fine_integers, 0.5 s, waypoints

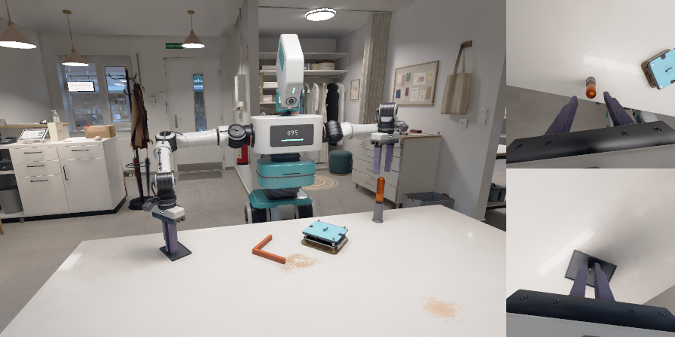R 355 -532 22, 0 0 -100, -72 -69 0, 15. L 273 372 239, 0 0 -100, 34 -94 0, 64. Base. Camera 1289 -387 535, -96 17 -24, 18 98 -2
35513,-53221,2236,28873,-12369,-22,1523,27281,37167,23897,-30940,-5405,22,6355,0,0,0

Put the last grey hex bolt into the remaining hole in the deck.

35522,-53241,1399,28866,-12370,-4,21,27278,37168,23904,-30934,-5426,16,6355,-8,2,-1
